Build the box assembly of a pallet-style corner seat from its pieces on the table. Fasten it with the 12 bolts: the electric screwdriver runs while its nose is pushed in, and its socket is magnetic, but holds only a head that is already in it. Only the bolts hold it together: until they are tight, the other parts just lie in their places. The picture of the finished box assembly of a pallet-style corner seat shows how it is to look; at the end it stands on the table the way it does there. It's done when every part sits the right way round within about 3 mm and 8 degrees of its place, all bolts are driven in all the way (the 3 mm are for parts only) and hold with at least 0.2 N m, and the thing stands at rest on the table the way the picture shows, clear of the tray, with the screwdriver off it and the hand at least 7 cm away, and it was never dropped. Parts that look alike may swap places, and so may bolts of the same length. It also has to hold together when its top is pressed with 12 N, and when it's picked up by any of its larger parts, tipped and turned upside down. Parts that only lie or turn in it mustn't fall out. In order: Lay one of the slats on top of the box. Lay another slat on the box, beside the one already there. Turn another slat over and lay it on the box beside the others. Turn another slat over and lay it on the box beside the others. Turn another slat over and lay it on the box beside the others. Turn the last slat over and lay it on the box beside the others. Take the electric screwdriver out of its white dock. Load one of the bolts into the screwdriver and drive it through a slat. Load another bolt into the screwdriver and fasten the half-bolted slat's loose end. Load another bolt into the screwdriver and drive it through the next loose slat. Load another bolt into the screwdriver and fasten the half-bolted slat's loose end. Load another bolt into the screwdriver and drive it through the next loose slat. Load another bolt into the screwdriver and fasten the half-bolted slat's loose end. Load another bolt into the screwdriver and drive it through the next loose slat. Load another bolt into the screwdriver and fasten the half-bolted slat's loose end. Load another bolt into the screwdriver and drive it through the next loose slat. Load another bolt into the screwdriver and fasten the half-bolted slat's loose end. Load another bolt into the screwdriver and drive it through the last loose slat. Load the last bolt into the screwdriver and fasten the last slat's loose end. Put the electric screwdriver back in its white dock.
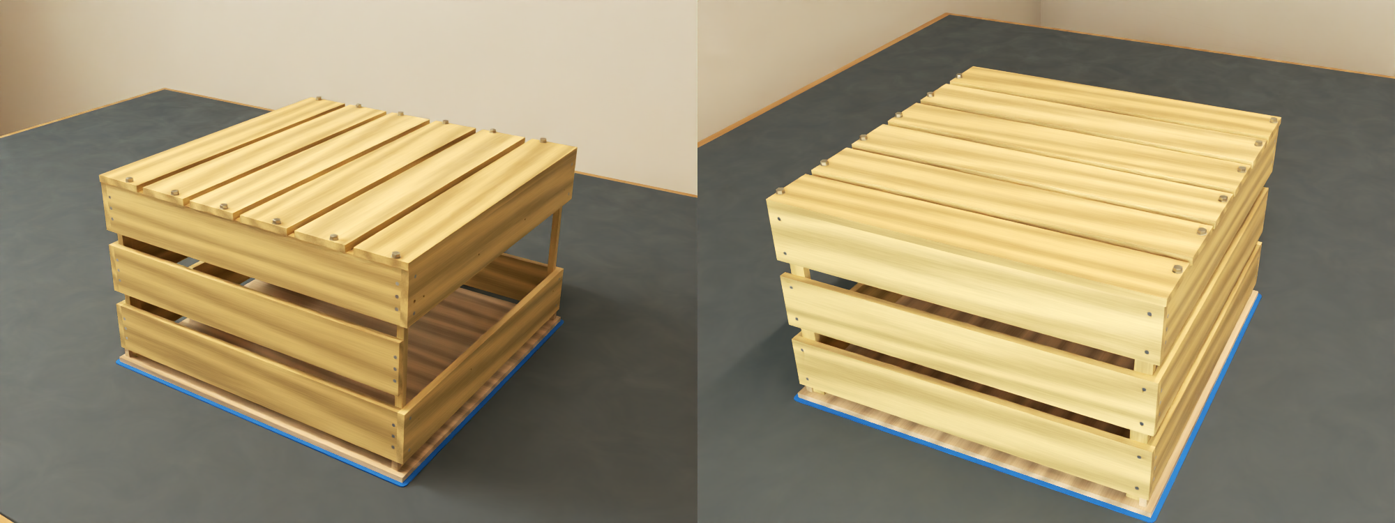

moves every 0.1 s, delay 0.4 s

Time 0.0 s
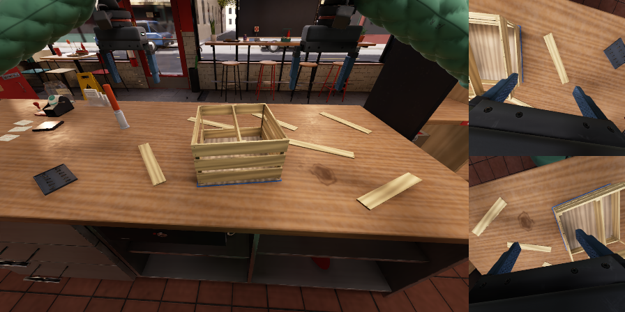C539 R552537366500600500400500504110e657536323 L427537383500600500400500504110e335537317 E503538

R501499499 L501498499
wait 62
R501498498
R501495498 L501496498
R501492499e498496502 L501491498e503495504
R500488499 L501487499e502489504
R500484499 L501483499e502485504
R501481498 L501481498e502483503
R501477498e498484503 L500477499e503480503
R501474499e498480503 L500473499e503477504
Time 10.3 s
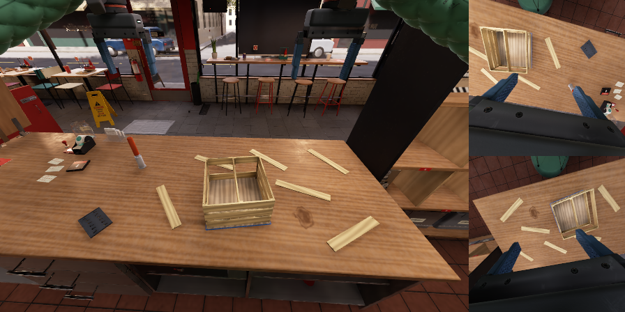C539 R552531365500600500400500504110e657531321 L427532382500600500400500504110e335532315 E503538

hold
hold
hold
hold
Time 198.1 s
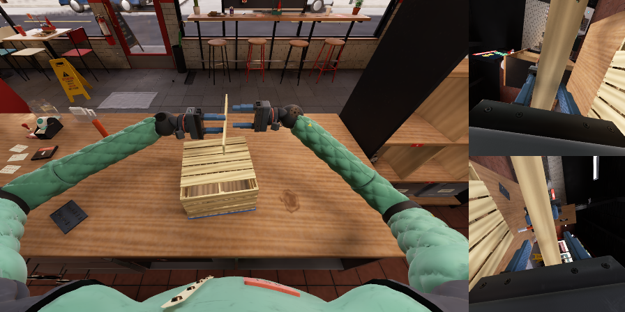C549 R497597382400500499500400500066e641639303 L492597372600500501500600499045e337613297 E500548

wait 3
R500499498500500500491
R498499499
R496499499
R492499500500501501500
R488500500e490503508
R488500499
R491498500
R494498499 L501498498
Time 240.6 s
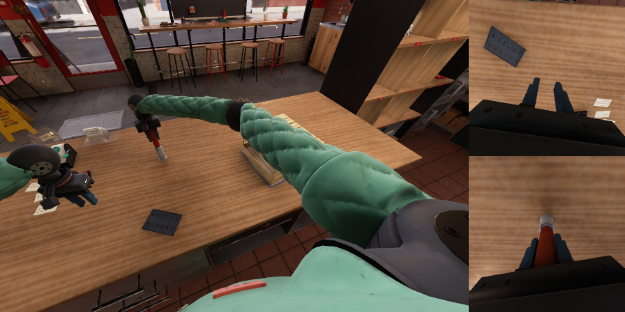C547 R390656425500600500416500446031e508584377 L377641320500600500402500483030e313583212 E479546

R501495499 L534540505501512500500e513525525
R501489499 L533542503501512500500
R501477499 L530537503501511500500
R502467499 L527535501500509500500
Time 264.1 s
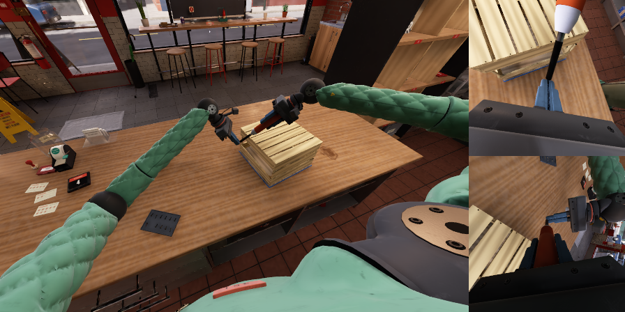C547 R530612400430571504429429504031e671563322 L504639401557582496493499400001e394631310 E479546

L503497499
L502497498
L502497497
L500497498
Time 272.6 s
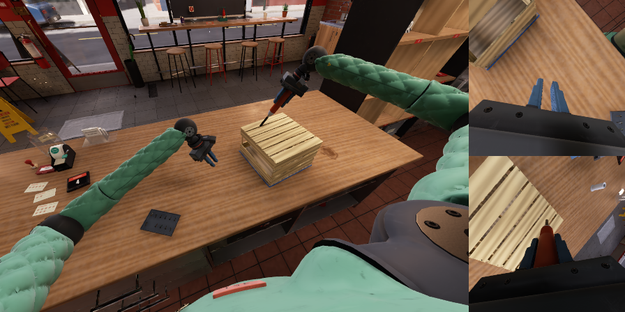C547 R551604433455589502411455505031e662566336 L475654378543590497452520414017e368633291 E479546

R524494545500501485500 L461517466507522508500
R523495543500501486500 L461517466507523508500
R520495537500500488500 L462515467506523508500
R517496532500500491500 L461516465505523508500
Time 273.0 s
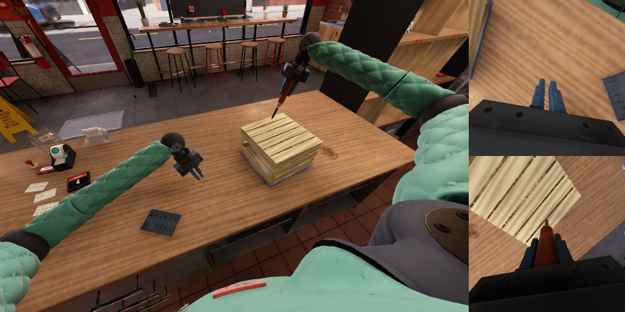C547 R562602453477597501403477506031e651568349 L459662364532595498426523437009e354630278 E479546

R512497523500500494500 L462517465504522508500e476484473
R509499516500500496500 L463518465504522508500
R505499510 L463518466503523508500
R502499505 L464519467502522508500
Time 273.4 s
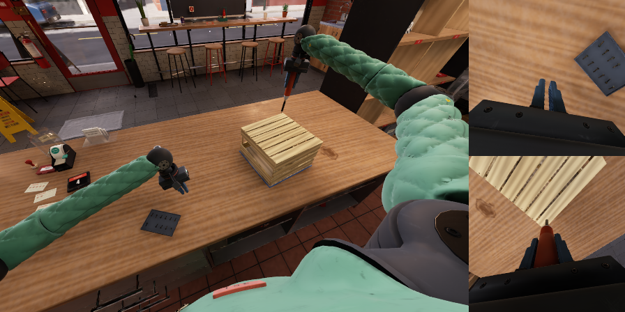C547 R572601471495600500400495507031e638566360 L443670349520598499407518468009e341625265 E479546

L468518471502519507500
R499498499 L472517475501515505500
L479514481500510503500
L485511486500506502500
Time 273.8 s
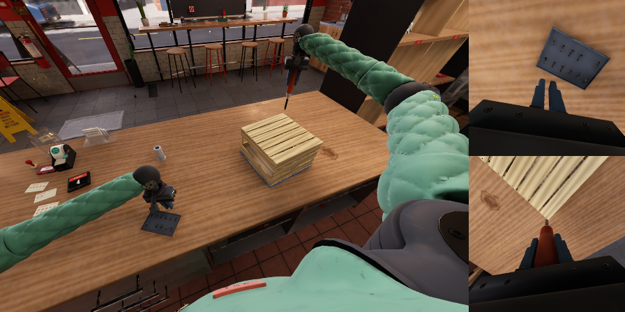C547 R575602478500600500400500507031e633565365 L427678335508600500400508502009e331618251 E479546

L491507492
L495505495500501501500
hold
L499500498
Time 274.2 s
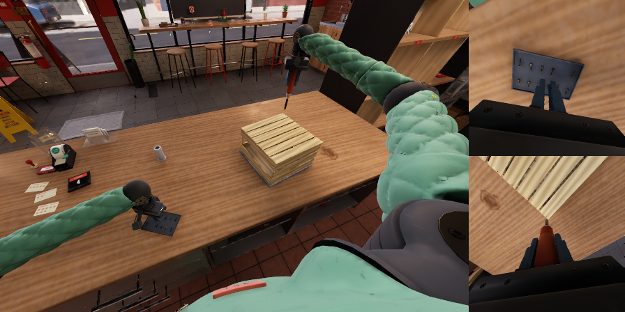C547 R575602479500600500400500507031e632565365 L416686326501600500402501521009e325614240 E479546

hold
hold
hold
hold
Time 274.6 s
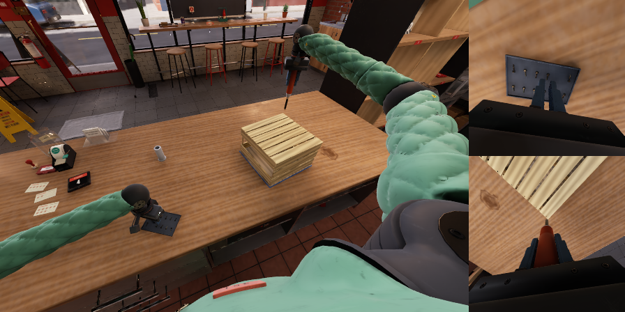C547 R575602479500600500400500507031e632565365 L415688324500600500403500523009e324614237 E479546

hold
hold
hold
hold
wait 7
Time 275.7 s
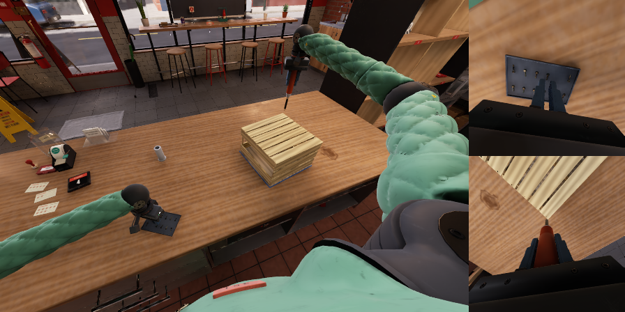C547 R575602479500600500400500507031e632565365 L415688324500600500403500523009e324614237 E479546

hold
hold
hold
hold
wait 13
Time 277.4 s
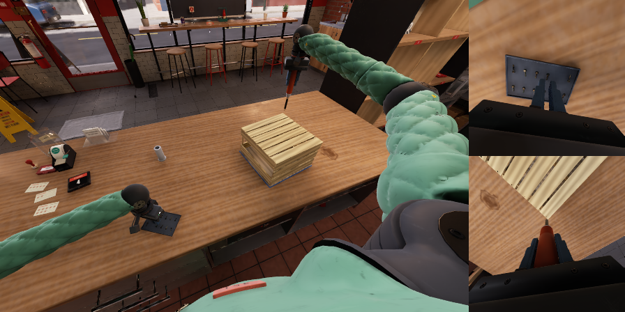C547 R575602479500600500400500507031e632565365 L415688324500600500403500523009e324614237 E479546

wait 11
R500499497
R500501496
R499501496
R499501497
R499501496
R499502496
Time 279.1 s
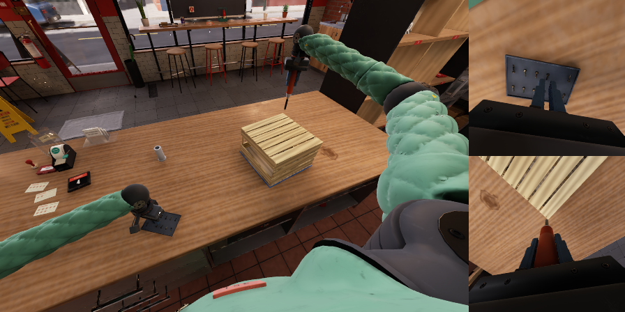C547 R576603479500600500400500507031e632566365 L415688324500600500403500523009e324614237 E479546

R499501496
R500501496
R500501497
R499502498
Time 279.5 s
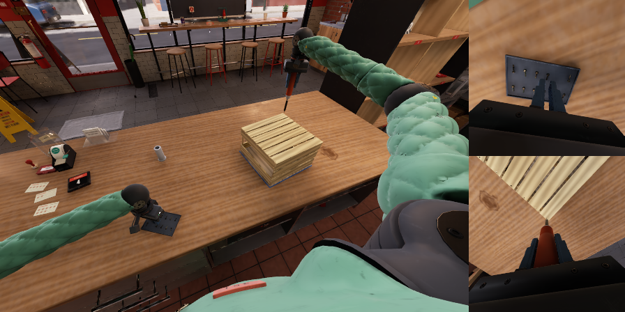C547 R575605478500600500400500507031e633566364 L415688324500600500403500523009e324614237 E479546

R499501498
R499500498
hold
R499498497
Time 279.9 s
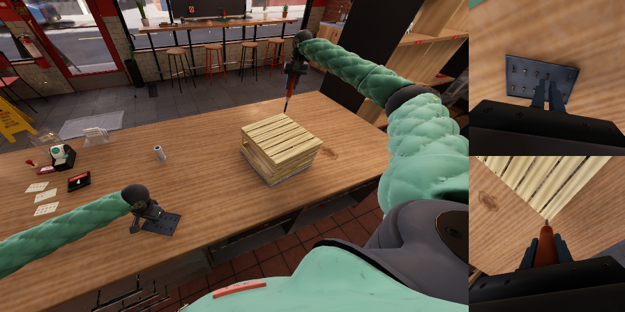C547 R575607477500600500400500507031e634567364 L415688324500600500403500523009e324614237 E479546

R500498497
R501498498
R500498500
hold
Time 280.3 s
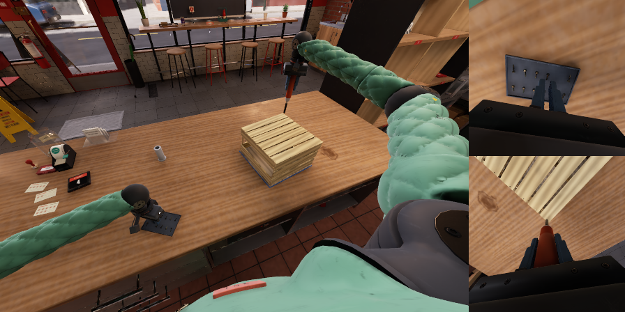C547 R575608477500600500400500507031e634568364 L415688324500600500403500523009e324614237 E479546

R498498500
hold
R498498498
hold
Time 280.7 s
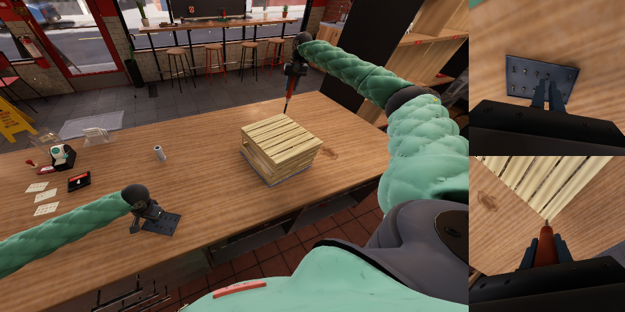C547 R575608477500600500400500507031e634568364 L415688324500600500403500523009e324614237 E479546

R499497497
R500497496
R501498497
hold
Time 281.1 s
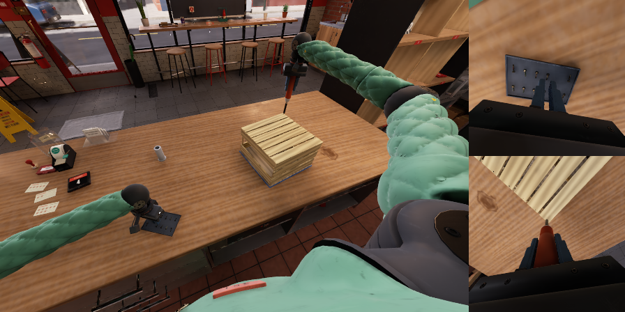C547 R575609477500600500400500507031e634568364 L415688324500600500403500523009e324614237 E479546

R500498499
R499498499
R498499499
hold
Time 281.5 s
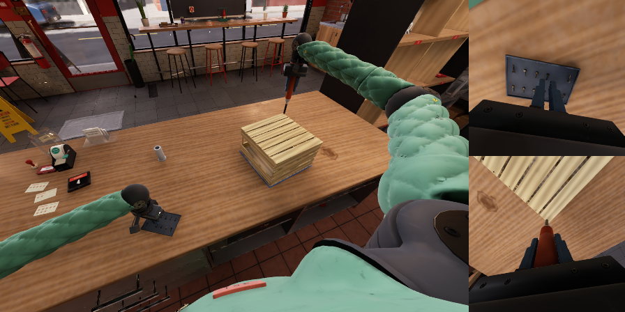C547 R575609477500600500400500507031e634568364 L415688324500600500403500523009e324614237 E479546

R499498499
hold
hold
hold
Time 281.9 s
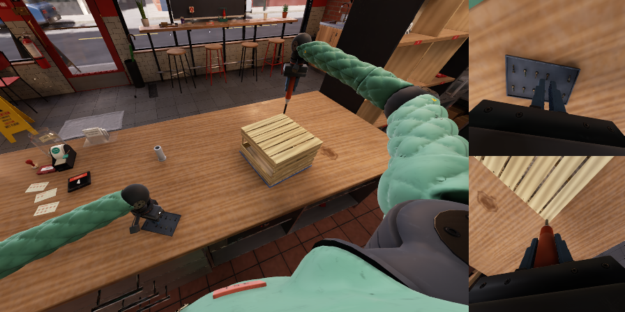C547 R575609477500600500400500507031e634568364 L415688324500600500403500523009e324614238 E479546

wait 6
Re490514506
R500497498 Le500498505
Re490507505
hold
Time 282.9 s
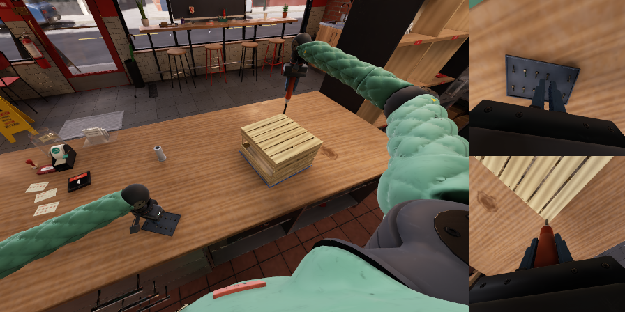C547 R575609477500600500400500507031e634568364 L415688324500600500403500523009e324614238 E479546

hold
hold
hold
hold
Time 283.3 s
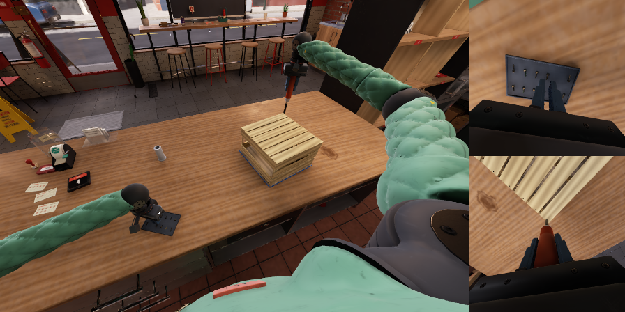C547 R575609477500600500400500507031e633571364 L415688324500600500403500523009e324613238 E479546

R499497499
hold
R499497498
hold
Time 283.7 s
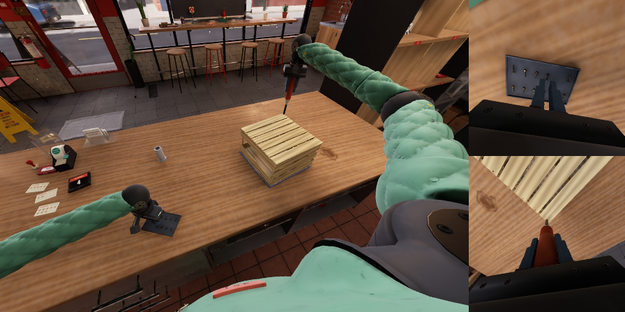C547 R575610477499600500400499507031e633572364 L415689324500600500403500523009e324613238 E479546

R499498498
hold
hold
hold
hold
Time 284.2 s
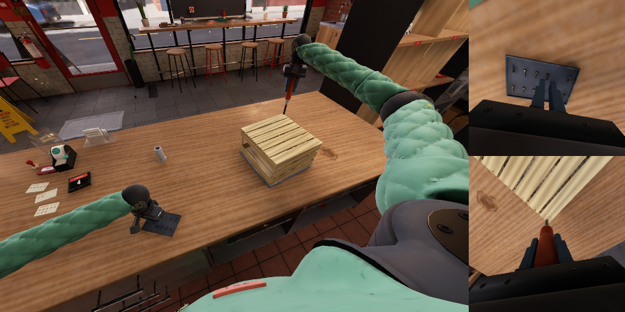C547 R575610477500600500400500507031e633572364 L415689324500600500403500523009e324613238 E479546

hold
R500497498
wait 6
R499498498
hold
hold
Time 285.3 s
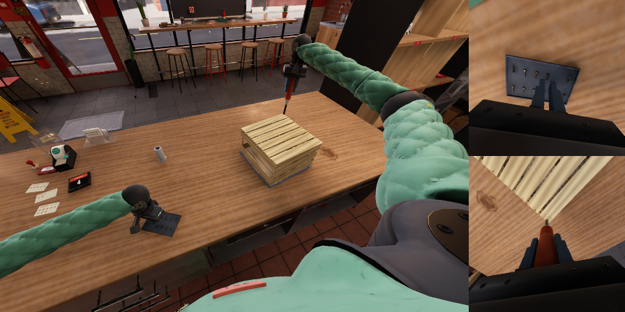C547 R575610477500600500400500507031e633572364 L415689324500600500403500523009e324613238 E479546

hold
R500497499
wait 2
R499498498
R499497498
hold
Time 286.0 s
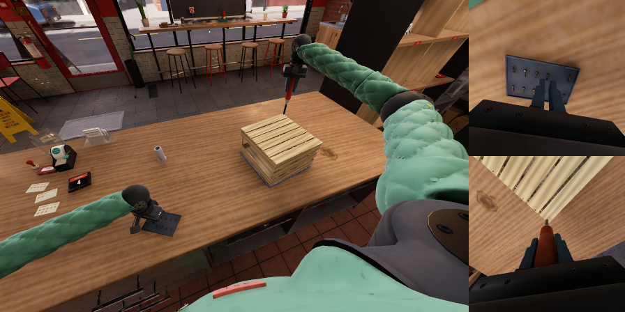C547 R575610477500600500400500507031e633572364 L415689324500600500403500523009e324613238 E479546

hold
hold
R499498498
hold
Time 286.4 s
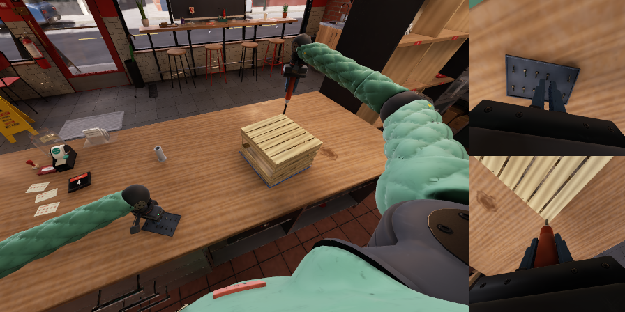C547 R575610477500600500400500507031e633572364 L415689324500600500403500523009e324613238 E479546

hold
R500497498
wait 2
R499498498
hold
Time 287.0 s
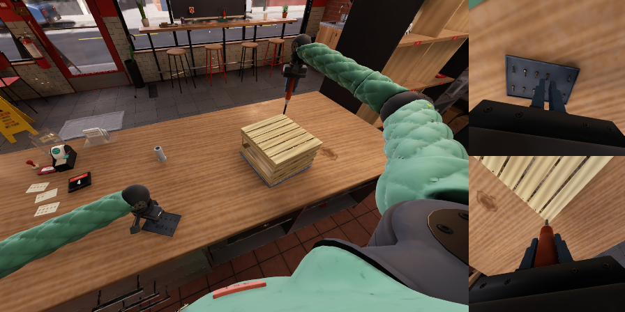C547 R575610477500600500400500507031e633572364 L415689324500600500403500523009e324613238 E479546

R499497499
hold
hold
R499498498
hold
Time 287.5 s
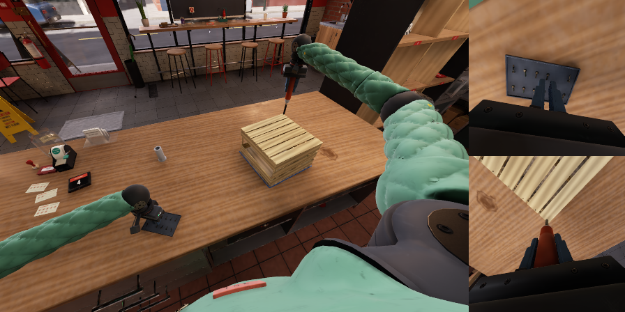C547 R575610477500600500400500507031e633572364 L415689324500600500403500523009e324613238 E479546

R500497498
hold
hold
R499498498
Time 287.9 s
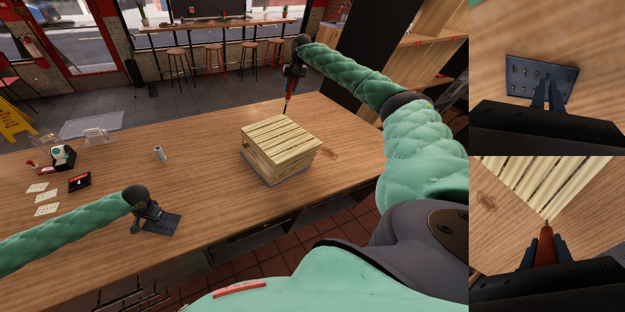C547 R575610477500600500400500507031e633572364 L415689324500600500403500523009e324613238 E479546

hold
R499497498
hold
R500499498 L500501499
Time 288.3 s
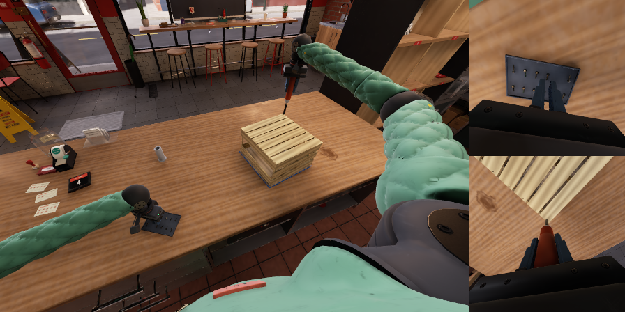C547 R575610477499600500400499507031e633572364 L415689324500600500403500523009e324613238 E479546

R500500498 L500502499500499500500
R499501498 L500504499
R499501499 L500504500500499500500
R499502499 L500505500501499500500
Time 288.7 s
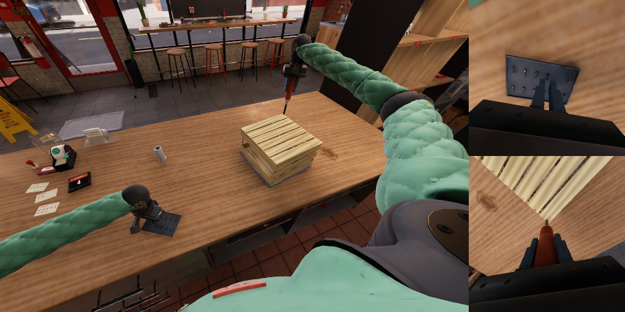C547 R575610477500600500400500507031e633572364 L415689324500600500403500523009e324613238 E479546

L500505499501499500500
L500505498
L500504499
L500503499
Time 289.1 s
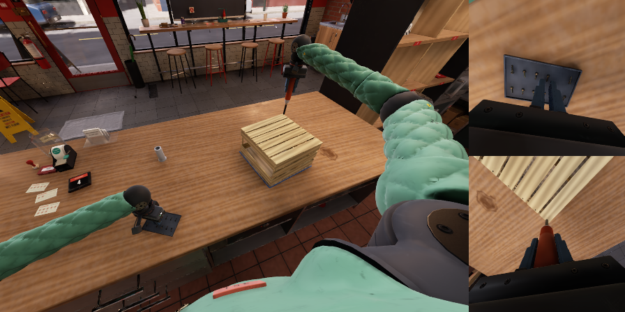C547 R575611478500600500400500507031e633572364 L415691325500600500402500522009e325614239 E479546

L500502499
R500501498 L499501499
L499501499
L499501499500500500491
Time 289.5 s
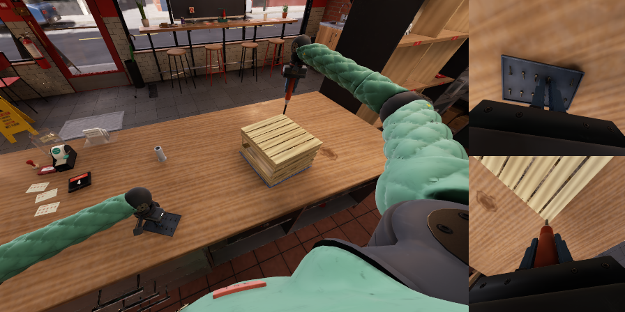C547 R575611478500600500400500507031e633572364 L415693325500600501402500521009e325615238 E479546

R499501499
hold
hold
hold
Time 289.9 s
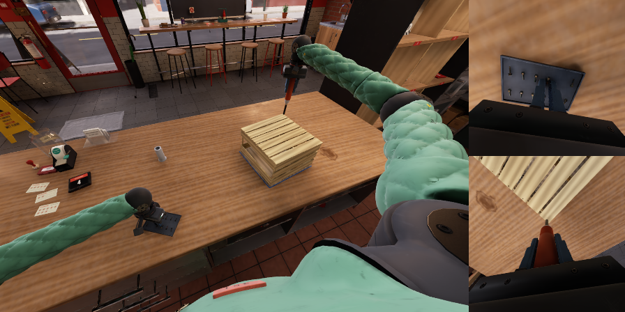C547 R575611478499600500400499507031e633572364 L415694325500600501402500521009e325616238 E479546

hold
hold
hold
hold
